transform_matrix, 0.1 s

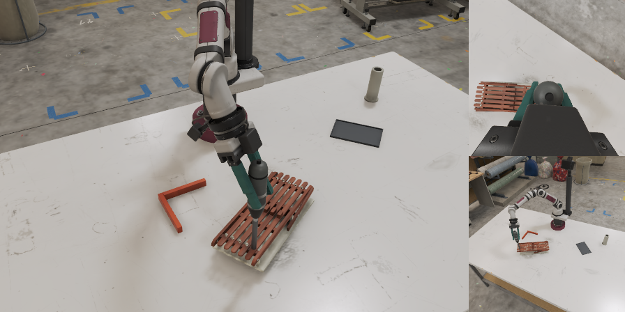R 530 -160 232, 41 23 -88, 51 -86 1, 35. Camera 1057 -483 827, -69 35 -63, 45 89 0
matrix: 0.757 0.509 0.409 0.530 0.454 -0.861 0.229 -0.160 0.469 0.012 -0.883 0.232; gripper: 0.035

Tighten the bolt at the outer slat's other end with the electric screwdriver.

matrix: 0.745 0.527 0.408 0.532 0.467 -0.850 0.245 -0.153 0.476 0.008 -0.880 0.233; gripper: 0.026
